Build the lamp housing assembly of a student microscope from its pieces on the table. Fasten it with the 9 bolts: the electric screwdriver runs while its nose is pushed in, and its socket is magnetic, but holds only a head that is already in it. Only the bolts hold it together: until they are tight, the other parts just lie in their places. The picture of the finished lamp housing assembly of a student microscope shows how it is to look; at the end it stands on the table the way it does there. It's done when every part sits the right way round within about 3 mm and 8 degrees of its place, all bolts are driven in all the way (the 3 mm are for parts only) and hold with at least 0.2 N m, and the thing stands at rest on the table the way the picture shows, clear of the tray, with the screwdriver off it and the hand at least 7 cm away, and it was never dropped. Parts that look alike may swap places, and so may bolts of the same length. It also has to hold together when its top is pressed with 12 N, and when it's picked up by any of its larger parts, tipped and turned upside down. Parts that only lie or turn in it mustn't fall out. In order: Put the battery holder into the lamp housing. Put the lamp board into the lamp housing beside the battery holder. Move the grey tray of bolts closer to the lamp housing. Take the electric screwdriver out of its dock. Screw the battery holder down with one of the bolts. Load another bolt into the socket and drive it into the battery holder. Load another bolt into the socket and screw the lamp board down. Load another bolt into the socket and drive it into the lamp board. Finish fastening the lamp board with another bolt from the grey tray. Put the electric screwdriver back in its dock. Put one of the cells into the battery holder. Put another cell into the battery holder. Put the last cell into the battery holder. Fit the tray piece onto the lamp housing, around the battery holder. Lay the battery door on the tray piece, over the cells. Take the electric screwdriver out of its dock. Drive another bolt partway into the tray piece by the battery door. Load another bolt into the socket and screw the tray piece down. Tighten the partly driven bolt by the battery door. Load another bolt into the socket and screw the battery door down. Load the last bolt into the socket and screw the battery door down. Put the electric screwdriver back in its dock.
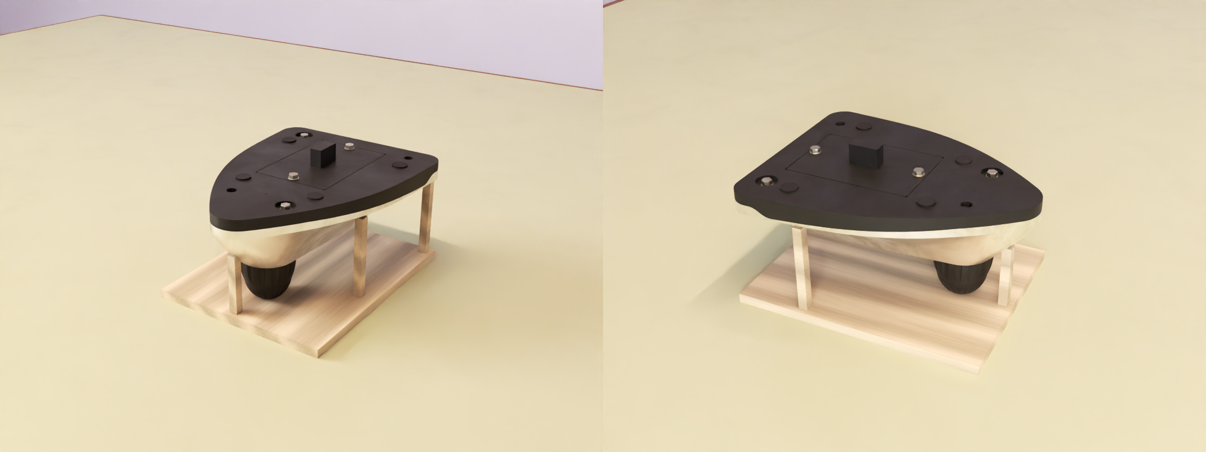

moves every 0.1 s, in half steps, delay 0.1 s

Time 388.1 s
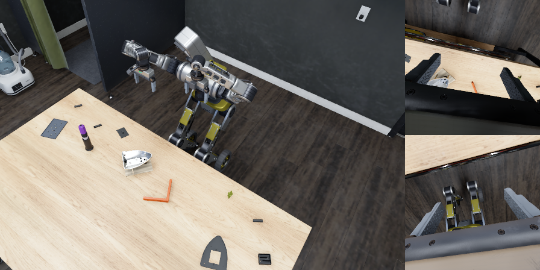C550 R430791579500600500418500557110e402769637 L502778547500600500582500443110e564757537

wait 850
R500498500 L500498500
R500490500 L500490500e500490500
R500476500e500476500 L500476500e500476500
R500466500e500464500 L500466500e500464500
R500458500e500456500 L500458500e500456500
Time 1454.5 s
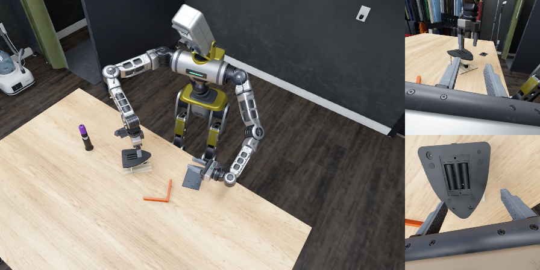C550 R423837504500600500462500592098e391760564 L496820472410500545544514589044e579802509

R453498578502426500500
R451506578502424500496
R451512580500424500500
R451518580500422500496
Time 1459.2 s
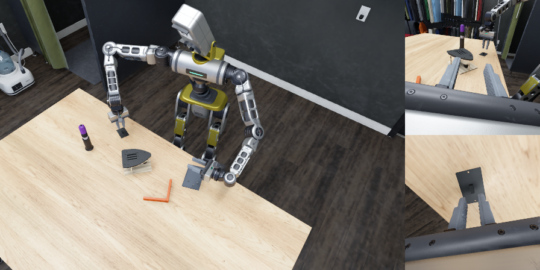C550 R391853556500600499417500444021e381761618 L496820472410500545544514589044e579802509

R500500500500500500497
hold
R502504498
R502508496502502500500
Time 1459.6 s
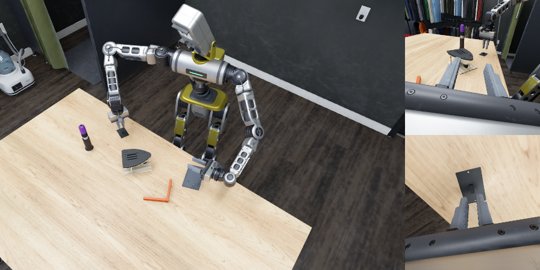C550 R391853556500600499417500444016e381761618 L496820472410500545544514589044e579802509

R502518494
R504530492
R504534492
R502532496
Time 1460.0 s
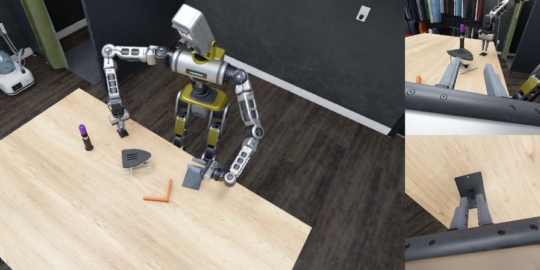C550 R391857555500600500416500445016e380762614 L496820472410500545544514589044e579802509

R500526500e497502480
R500516502
R500506498500500500500 L500500500
R500504500
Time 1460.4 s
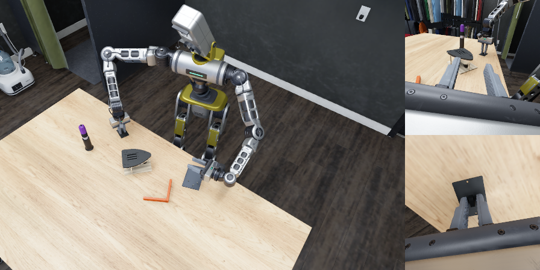C550 R391863554500600500416500445016e380763610 L496820472411500545544514589044e579803509

hold
hold
R500500500500500500497
hold
R500500500500500500497
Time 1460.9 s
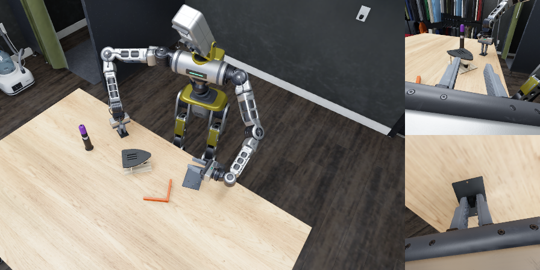C550 R391863554501600500416501445013e380763609 L496820472410500545544514589044e579803509

hold
R500500500500500500497
hold
hold
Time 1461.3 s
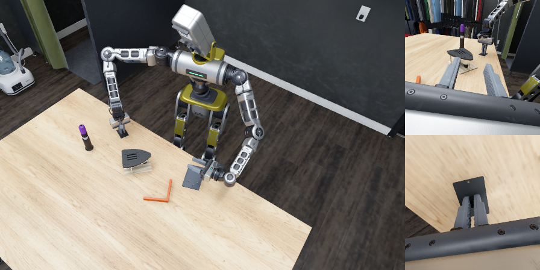C550 R391863554501600500416501445007e380763609 L496820472410500545544514589044e579803509

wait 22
R500496500
R500488500
R500480500
R502474498500498500500
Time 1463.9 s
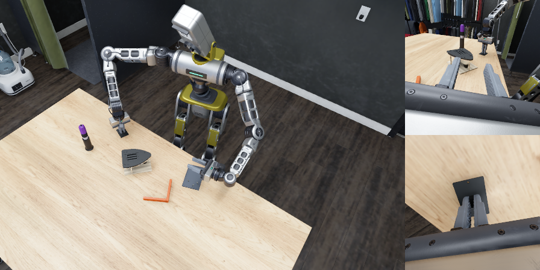C550 R391861554500600500416501445007e380763610 L496820472410500545544514589044e579803509

R506468490500490500500
R511466480500478500500
R520464461500462500500
R528462445500446500500
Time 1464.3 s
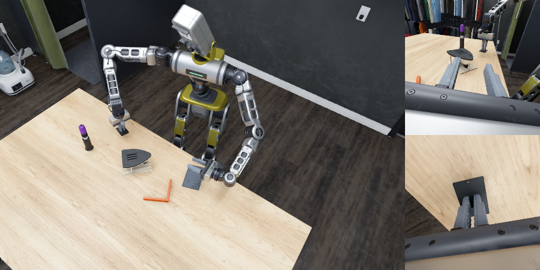C550 R393854551500600500424500435007e380762612 L496820472410500545544514589044e579803509

R537462430500432500500
R543462422500424500500e501488424
R545462420502420500500
R543464422500422500500
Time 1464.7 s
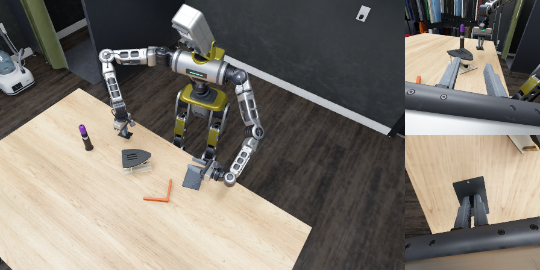C550 R401847538500600500460500408007e380760599 L496820472410500545544514589044e579802509

R539468430500430498500
R532472443500444498500e514486441
R522480459500460500500 Le508504500
R513490475498476500500e507494476
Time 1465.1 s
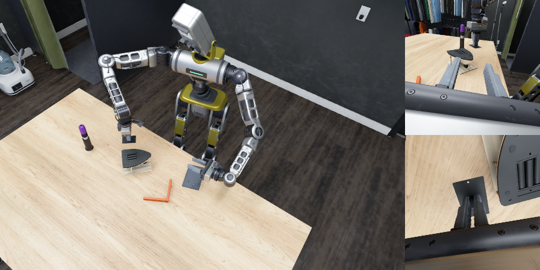C550 R410839521501600501516501401007e382758583 L496820472410500545544514589044e578801509

R506496490498490500500
hold
hold
hold
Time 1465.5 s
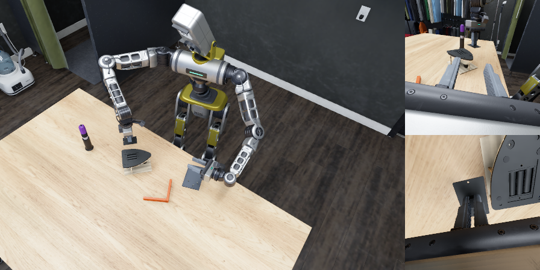C550 R411838519500600500523500403007e383757580 L496820472410500545544514589044e579802509

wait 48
R502502492
R503504480
R508506464
R512510447
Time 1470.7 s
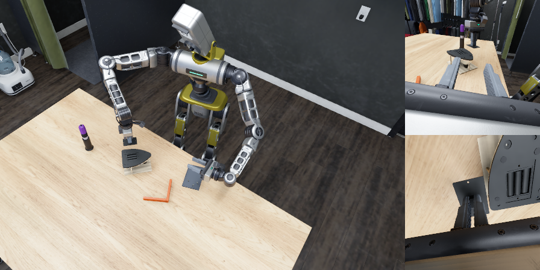C550 R411839517500600500523500403007e384757578 L496820472410500545544514589044e579802509

R515512437
R515512435
R513512439
R512510445
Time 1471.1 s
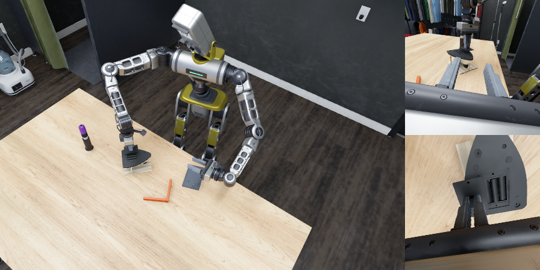C550 R415841504500600500523500403007e389760567 L496820472410500545544514589044e579802509

R508508462
R503504478
R502502492
hold
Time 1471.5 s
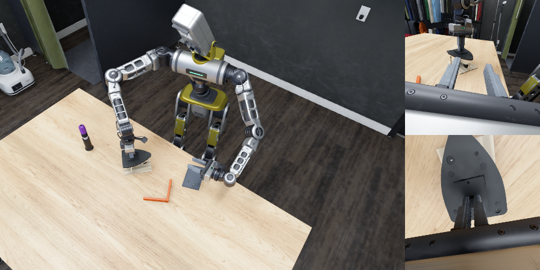C550 R416843496500600500523500403007e395762559 L496820472410500545544514589044e579802509

hold
hold
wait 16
R500502500502500502500
R498502500504500504500
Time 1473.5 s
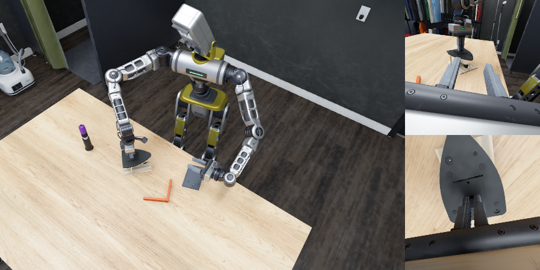C550 R417843495500600500523500403007e395762559 L496820472410500545544514589044e579802509

R498502500504500506500
R498502500504500504500
R500504500502500502500
hold
